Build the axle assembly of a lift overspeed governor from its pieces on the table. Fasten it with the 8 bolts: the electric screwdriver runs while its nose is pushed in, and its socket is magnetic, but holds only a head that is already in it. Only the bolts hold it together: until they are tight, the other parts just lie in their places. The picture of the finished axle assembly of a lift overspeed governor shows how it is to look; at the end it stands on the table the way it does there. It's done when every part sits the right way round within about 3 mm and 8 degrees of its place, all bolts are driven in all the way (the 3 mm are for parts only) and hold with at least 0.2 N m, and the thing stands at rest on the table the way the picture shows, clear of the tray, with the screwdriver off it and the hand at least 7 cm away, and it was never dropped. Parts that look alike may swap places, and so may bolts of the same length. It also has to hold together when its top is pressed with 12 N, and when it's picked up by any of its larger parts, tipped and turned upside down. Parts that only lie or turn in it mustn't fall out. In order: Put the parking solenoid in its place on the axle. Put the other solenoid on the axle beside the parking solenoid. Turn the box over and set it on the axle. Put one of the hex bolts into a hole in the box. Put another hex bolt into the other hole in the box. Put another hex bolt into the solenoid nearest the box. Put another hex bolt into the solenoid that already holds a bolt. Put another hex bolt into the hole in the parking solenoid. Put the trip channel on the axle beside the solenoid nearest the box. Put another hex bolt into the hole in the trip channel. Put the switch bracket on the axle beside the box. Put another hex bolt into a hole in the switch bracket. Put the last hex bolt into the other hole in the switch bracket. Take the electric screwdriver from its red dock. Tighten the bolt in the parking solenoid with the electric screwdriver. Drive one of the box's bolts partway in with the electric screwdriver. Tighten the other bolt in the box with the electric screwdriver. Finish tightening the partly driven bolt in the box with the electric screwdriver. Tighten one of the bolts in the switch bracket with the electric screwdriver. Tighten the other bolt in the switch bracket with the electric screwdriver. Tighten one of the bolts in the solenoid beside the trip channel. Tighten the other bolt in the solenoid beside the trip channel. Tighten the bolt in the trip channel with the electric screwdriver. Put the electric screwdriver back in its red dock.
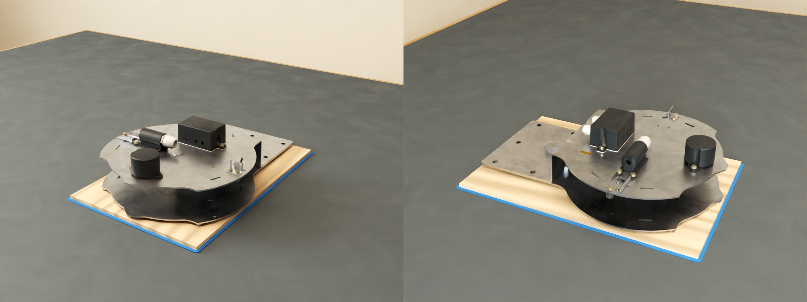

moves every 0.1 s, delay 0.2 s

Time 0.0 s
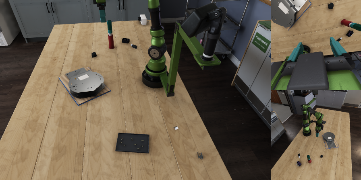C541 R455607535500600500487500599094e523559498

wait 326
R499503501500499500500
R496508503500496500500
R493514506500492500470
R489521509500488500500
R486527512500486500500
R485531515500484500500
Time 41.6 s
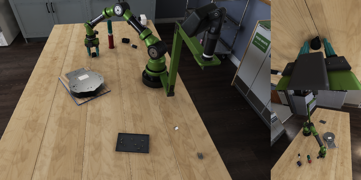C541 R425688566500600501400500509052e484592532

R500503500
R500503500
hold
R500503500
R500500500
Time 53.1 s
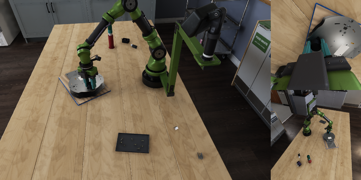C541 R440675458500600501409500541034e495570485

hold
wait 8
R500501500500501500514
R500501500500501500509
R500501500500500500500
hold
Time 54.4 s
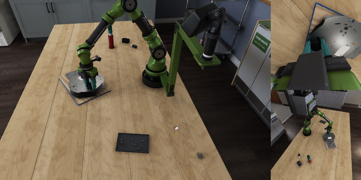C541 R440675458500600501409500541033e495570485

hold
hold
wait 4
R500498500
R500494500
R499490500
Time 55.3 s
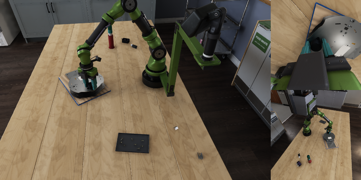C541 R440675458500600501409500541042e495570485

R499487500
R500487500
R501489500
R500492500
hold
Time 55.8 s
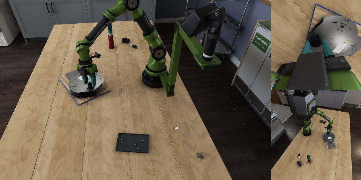C541 R440668458500600501409500541042e498568485

hold
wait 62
R500500501
R500500505500503500500
R499500511500507500500
R499499519500510500500
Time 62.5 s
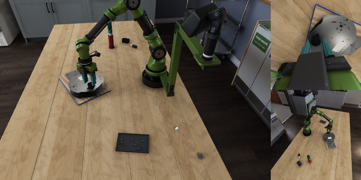C541 R440668458500600501409500542042e498567486

R499498525500513500500
R499498529500516500500
R499499532500517500538
R501500533500518500500
R502499533500518500500
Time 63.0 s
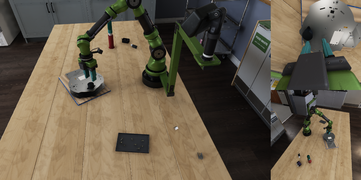C541 R439667471500600501422500562042e501566489

R503498533500518500500
R503498533500518500500
R502499532500518500500
R502500530500518500500
R504499530500518500500
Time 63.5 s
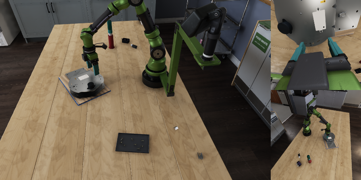C541 R440667489500600500448500585080e504564493

R505499529501518500500
R506500528501518500500
R506500528500517500500
R506500529500517500500
R506500529500518500500
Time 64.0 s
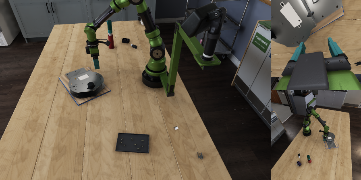C541 R443666505500600500480500598080e505564496

R506500530500518500500
R506500530500518500500
R507500528500518500500
R508500527500518500500
R510501527500517500500
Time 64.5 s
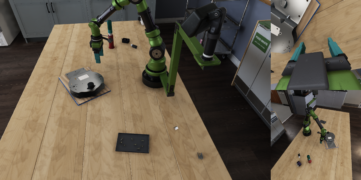C541 R447666523500600500518500598080e505564500

R511502528500517500500
R511502529500518500500
R511502529500518500500
R512503528501518499500
R513503528501518499500
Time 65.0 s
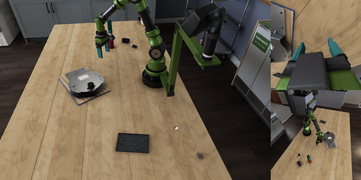C541 R452667537500600499547501588080e505565504

R513501527500518500500
R512501526500518501500
R513502526500517500500
R514504525500517500500
R515505525500518500500
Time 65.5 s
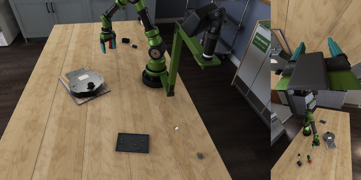C541 R459668554500600499576500564080e503566508

R515505525500518500500
R515505525501518500500
R516505525501518500500
R517505524500517500500
R519506524500518500500
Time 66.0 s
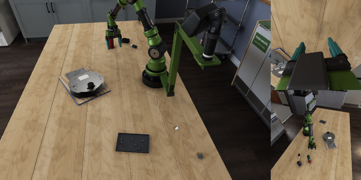C541 R468671567500600500594500534080e501569514

R519505524500518500500
R519505524500518500500
R519505524500518500500
R519506523501518500500
R520506524501517500500
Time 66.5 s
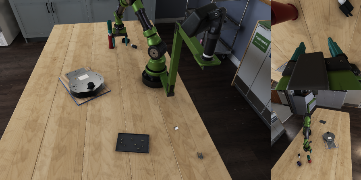C541 R478674581500600499600500500080e500573521

R522506524500517500500
R523506523500518500500
R523505522500518500500
R522505520500517500500
R522505519501516500500
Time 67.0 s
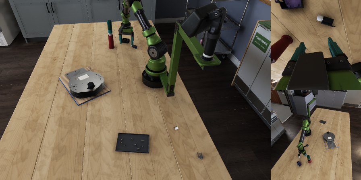C541 R489677593500600500595500470080e499578530

R519505517501514500500
R517505515500512500500
R512506511500508500500
R508506508500505500500
Re496505503
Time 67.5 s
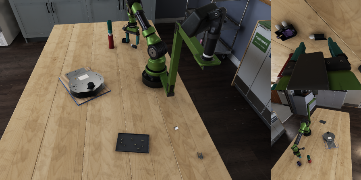C541 R499680602500600500584500445080e500582537

hold
R500500500
hold
hold
hold
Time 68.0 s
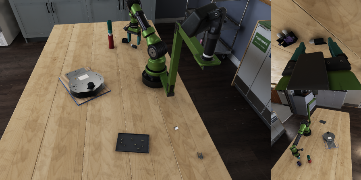C541 R501681604500600500582500443080e499584537

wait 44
R500500500500500500488
R500502500500502499500
R501504501501504499500
R501505501501504500500
R501505500500504500500
R501505500
R500505501
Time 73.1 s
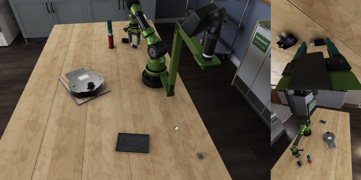C541 R501683604501600500579500438068e498585538

R500505500
R500505500
R500506500
R500506500
R500505500
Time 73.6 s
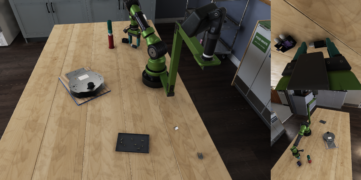C541 R501686604501600500578500438068e497586539

R500505500
R500505500
R500505500
R500504500
R500503500
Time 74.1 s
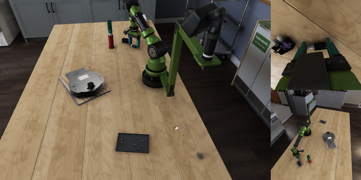C541 R501689604501600500578500438068e497587540

R500502500
R500500500
hold
hold
hold
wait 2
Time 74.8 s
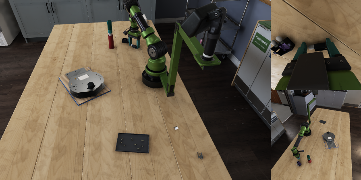C541 R501690604501600500578500438068e497588540

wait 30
R500499500
R500499500500500500460
R500499500500500500460
R500500500500500500460
R500500500
hold
R500500500500500500460
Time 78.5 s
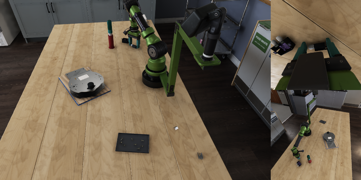C541 R501689604501600500578500438057e497588540

R500500500500500500490
R500500500500500500490
R500500500500500500490
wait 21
R500499500
R500493500
R500487499
R499484497500499500500
R497485494500498500500
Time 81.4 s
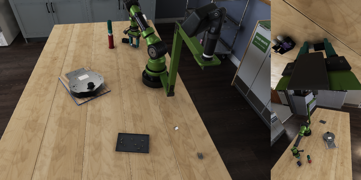C541 R501685604501600501578500438054e497586539

R493489488500496500500
R489493482500495500500
R483494474500492500500
R480493466499490500500
R478495462499489500500
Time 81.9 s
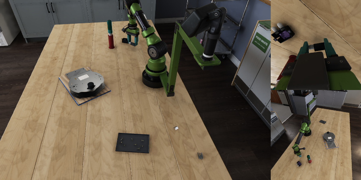C541 R495680593500600501585500447054e497579531

R478497460500489500500
R478498460500488500500
R477498460499488500500
R476499460499488500500
R476501460500488500500
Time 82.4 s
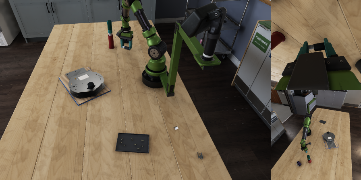C541 R483679571500600501594500467054e499571516

R477501460500488500500
R478501460500488500500
R477502460499488500500
R477503461499488500500
R478503461500489500500
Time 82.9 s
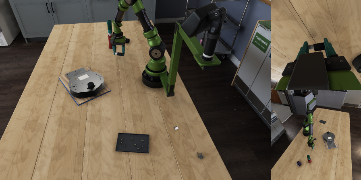C541 R470680549500600501599500490054e500567504

R478503462500489500500
R480503465499490500500
R482504469499491500500
R486507477500493500500
R489510484500495500500
